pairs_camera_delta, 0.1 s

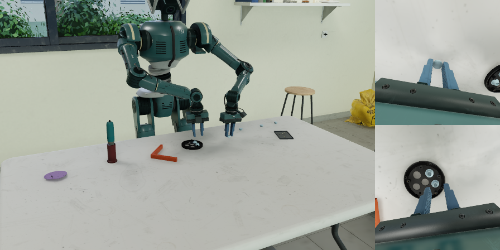R 55 45 1825, 7 92 40, 99 -12 11, 28. L 224 49 1910, -6 95 32, -89 9 -44, 21. Base. Camera 1491, 1 -94 -34

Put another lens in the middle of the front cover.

R: position x=+3 y=-22 z=-1 rotation rx=+6.8 ry=+11.4 rz=-4.7 | L: position x=-14 y=-25 z=-11 rotation rx=-4.1 ry=-3.2 rz=+8.6 grip=-4 | base forward=+0 left=+0 turn_left=+0.0
